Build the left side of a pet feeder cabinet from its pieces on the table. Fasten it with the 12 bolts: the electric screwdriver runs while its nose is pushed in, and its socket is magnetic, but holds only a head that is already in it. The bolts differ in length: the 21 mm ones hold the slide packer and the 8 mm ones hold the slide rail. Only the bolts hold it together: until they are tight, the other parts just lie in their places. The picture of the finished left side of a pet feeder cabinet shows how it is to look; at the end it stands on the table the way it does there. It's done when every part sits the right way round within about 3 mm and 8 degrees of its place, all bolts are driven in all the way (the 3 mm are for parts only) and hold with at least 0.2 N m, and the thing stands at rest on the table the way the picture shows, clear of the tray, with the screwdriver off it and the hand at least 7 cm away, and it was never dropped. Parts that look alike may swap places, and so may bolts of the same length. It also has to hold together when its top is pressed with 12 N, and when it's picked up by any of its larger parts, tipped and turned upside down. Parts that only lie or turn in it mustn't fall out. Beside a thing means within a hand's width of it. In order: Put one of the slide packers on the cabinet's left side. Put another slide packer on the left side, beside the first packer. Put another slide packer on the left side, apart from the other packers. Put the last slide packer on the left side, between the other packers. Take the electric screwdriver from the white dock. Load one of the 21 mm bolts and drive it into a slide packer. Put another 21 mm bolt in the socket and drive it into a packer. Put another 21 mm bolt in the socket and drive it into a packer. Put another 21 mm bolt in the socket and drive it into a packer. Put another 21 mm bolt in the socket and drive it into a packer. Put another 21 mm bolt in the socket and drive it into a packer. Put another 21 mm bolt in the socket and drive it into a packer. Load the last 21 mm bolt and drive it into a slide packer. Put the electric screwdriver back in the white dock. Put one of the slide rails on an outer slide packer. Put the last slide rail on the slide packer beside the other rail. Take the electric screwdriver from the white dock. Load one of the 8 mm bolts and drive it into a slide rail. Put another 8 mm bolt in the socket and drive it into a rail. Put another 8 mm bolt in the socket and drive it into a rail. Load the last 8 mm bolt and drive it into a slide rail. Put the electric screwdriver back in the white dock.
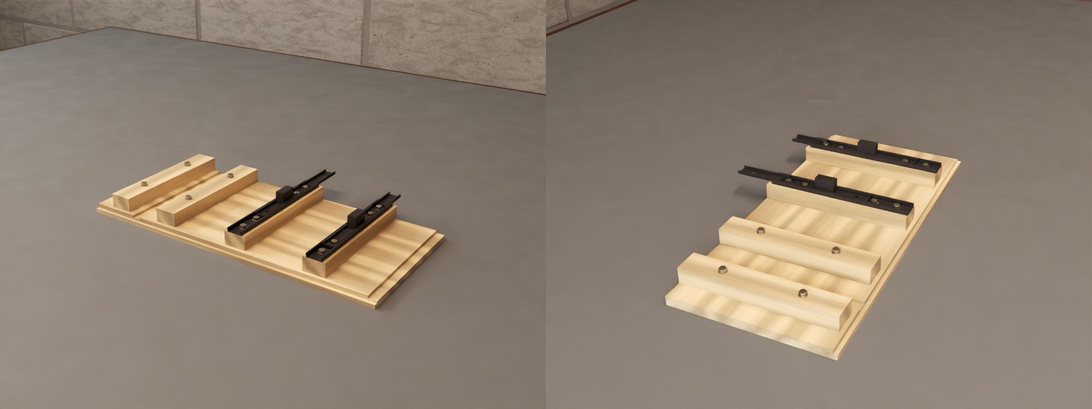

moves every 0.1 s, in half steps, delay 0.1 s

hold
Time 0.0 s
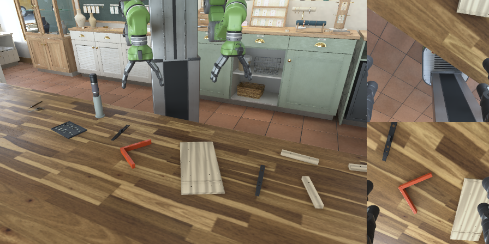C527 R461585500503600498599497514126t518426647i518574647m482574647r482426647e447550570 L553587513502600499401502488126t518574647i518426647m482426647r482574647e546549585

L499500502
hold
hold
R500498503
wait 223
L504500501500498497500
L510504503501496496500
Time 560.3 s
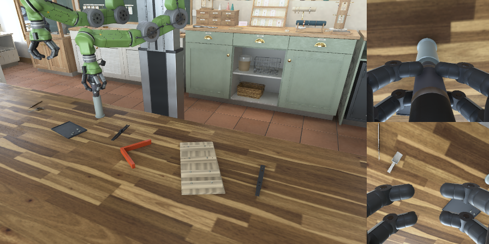C527 R331579579504600498600496499026t518479630i518521631m482521631r482479630e380536636 L392616558500600501585501447012t518514630i518487630m482489630r482513631e459550598

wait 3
L504502501t500496498i500508496m500507497r500491495
Lt500498499i500503499m500503499r500496498
Lt500501500i500499500m500499500r500501500
hold
Lt500503500i500498500m500498500r500502500
Lt500503500i500497500m500497500r500503500
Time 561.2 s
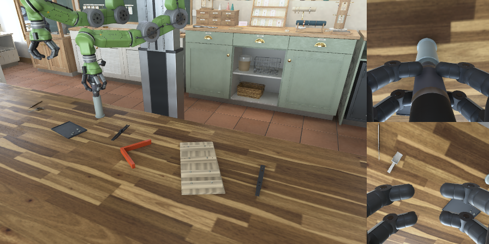C527 R331579579504600498600496499026t518479630i518521631m482521631r482479630e380536636 L393617558500600501585501447014t519516630i518486630m482488629r482514631e459550598

Lt500506500i500494500m500493500r500507500
Lt500510502i500487501m500485501r500512500
Lt500513501i500484501m500478501r500515500
Lt500509500i500489501m500485501r500511500
Li500494500m500494500r500506500
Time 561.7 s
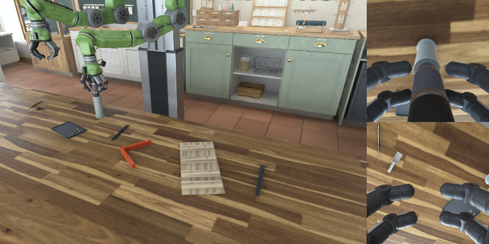C527 R331579579504600498600496499026t518479630i518521631m482521631r482479630e380536636 L393617558500600501585501447043t519530631i518471631m482469630r482529631e459550598

hold
Lt500501501
L502496501t500500501
L502488501
L503476502
L503464502t500500499
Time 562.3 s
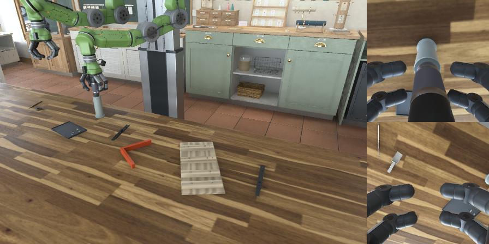C527 R331579579504600498600496499026t518479630i518521631m482521631r482479630e380536636 L393616558500600501585501447046t519531631i518469631m482468630r482531631e459550598

L502448501
L502432501
L503420500
L504414501
L502414501
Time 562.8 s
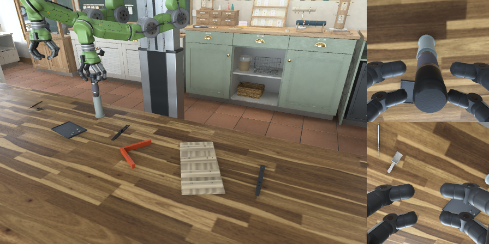C527 R331579579504600498600496499026t518479630i518521631m482521631r482479630e380536636 L393602558499600501585501447046t519531630i518469631m482468630r482531631e459544599

L502418501
L502436501
L503456500
L503478500
hold
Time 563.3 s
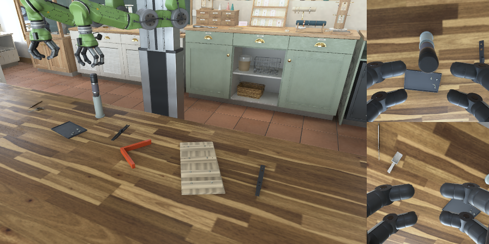C527 R331579579504600498600496499026t518479630i518521631m482521631r482479630e380536636 L393583558499600501585501447046t519531630i518469631m482468630r482531631e458534598

hold
hold
L503498502
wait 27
R502500501 L502500501
hold
Re502492501
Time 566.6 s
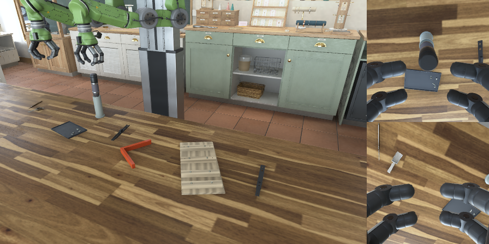C527 R331579579504600498600496499026t518479630i518521631m482521631r482479630e380536636 L393583558500600501585501447046t519531630i518469631m482468630r482531631e458534598

hold
Re503484502 Le500484500
hold
R503496502e502484501 Le500482500
L504500501
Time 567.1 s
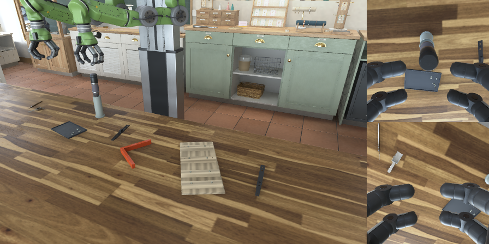C527 R331579579504600498600496499026t518479630i518521631m482521631r482479630e380533636 L393583558500600501585501447046t519531630i518469631m482468630r482531631e458531598

hold
hold
R503496500
hold
hold
L503500502500498500500
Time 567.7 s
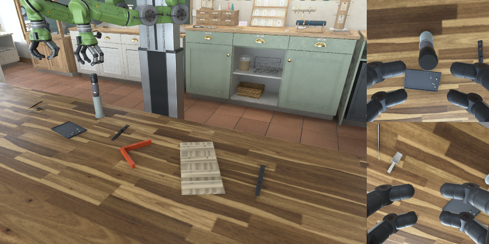C527 R331579579504600498600496499026t518479630i518521631m482521631r482479630e381532636 L393583558500600501585501447046t519531630i518469631m482468630r482531631e458530598

L507500498500490500500
L512498491500478500500t500496500i500502500m500502500r500498500e501508496
L519498482500460500500t500493500i500508500m500508500r500495500e503514492
L525498474499442502500i500505500m500510500r500495500
L528498468499430502500i500505500m500505500r500495500e509502489
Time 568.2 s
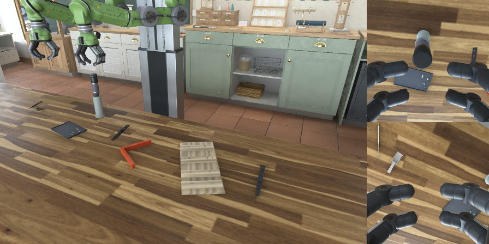C527 R331579579504600497600496499026t518479630i518521631m482521631r482479630e380533636 L396583554499600501596501472035t519525630i518474631m482474630r482527631e459532597

L529498467499426502500t500498500i500505500m500505500r500495500e507506488
Re500494500 L530500468499424502500r500495500
L532498466499422502500t500498500e510502487
L532498466500422500500t500502500i500501500m500500501r500499500
L533500468500424500500t500499499i500504498m500504499r500496498e508506486
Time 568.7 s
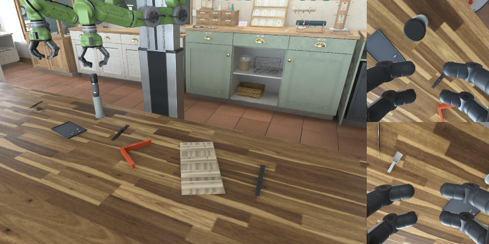C527 R331579579504600498600496499026t518479630i518521631m482521631r482479630e381533636 L403583545498600500592502539029t519523630i518479630m482479630r482522631e462532594

L532496466499424502500t500496498i500508497m500508497r500492497e507506488
L532500466499422502500t500492497i500512495m500512495r500488495
L530498468499422502500t500499501i500497501m500497501r500502501
L530498468499424502500i500493503e506496487
Re500494500 L530500468500424500500e505506484
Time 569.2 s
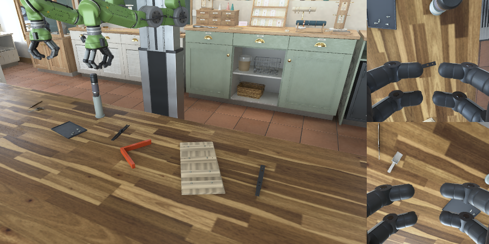C527 R331579579504600497600496499026t518479630i518521631m482521631r482479630e380533636 L411583535498600498546503588022t519520630i518482629m482483629r482517629e465532591

L532500466500424500500
L530498468500424500500
L530498468497424500500e507498485
L530498468497422500500
L530500468500422500500
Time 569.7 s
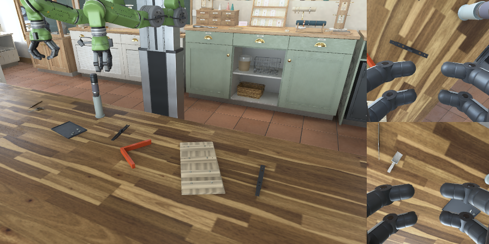C527 R331579579504600498600496499026t518479630i518521631m482521631r482479630e381533636 L420583526500600497479503598026t519521630i518479631m482479630r482520630e466531588

L530498468500424500500e506490482
L532498466499424502500
L530498468499424502500
L530500468500424500500
L529506470498428499500
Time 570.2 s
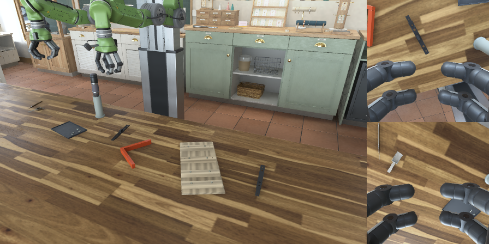C527 R331579579504600498600496499026t518479630i518521631m482521631r482479630e380533636 L428583518501600498422502563026t519521630i518479631m482479630r482520630e468528583

L525516474498436499500
L518542484499456502500
L511570493500474500500
L507590498
L503598500
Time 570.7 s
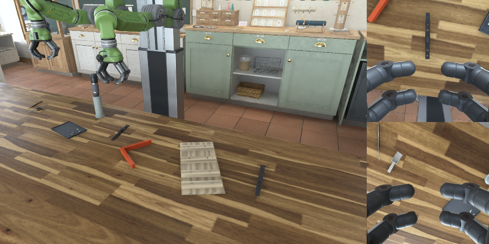C527 R331579579504600498600496499026t518479630i518521631m482521631r482479630e380533636 L432594514502600499405502531026t519521630i518479631m482479630r482520630e469530581

L502606501497500500500
L500606503
L500606503
L500604503499502502500
L500600503
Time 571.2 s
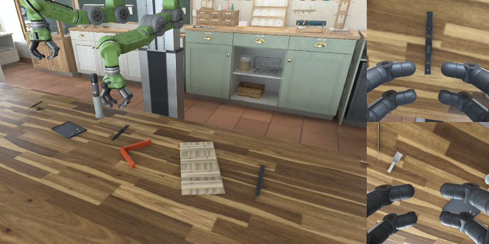C527 R331579579504600497600496499026t518479630i518521631m482521631r482479630e381533636 L432621514503600499405503530026t519521630i518479631m482479630r482520630e468540580

L502592501
L502572501
L500550503
L500524503
hold
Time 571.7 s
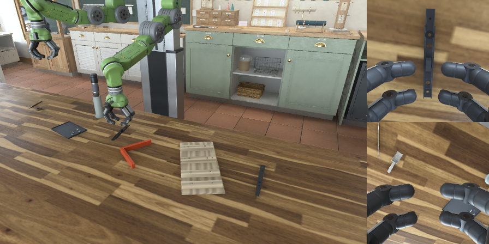C527 R331579579504600498600496499026t518479630i518521631m482521631r482479630e381533636 L432640514502600499405502531026t519521630i518479631m482479630r482520630e466548577

hold
hold
L502500501
hold
hold
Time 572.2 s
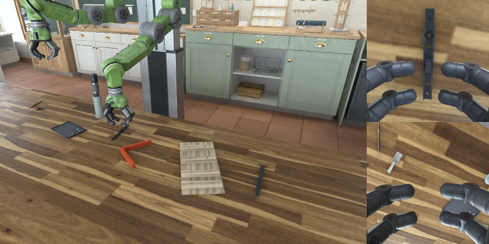C527 R331579579504600498600496499026t518479630i518521631m482521631r482479630e381533636 L432640514502600499405502531026t519521630i518479631m482479630r482520630e466548577

hold
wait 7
L502506501
L502516501
L502530501e497522495
L500540503
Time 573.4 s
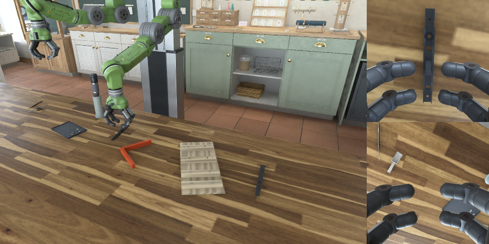C527 R331579579504600498600496499026t518479630i518521631m482521631r482479630e381533636 L432643514502600499405502531026t519521630i518479631m482479630r482520630e466548576

L499540502
L500528500
L502522501
L503514502
L502506501
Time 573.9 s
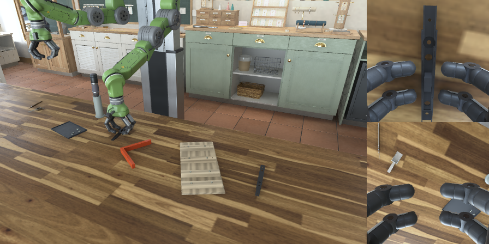C527 R331579579504600498600496499026t518479630i518521631m482521631r482479630e380534636 L431651514502600499405502531026t519521630i518479631m482479630r482520630e465552574

L502502501
hold
Lt500498500
hold
Lt500496499i500504499m500504499r500496499
Lt500494498i500508497m500508497r500492497
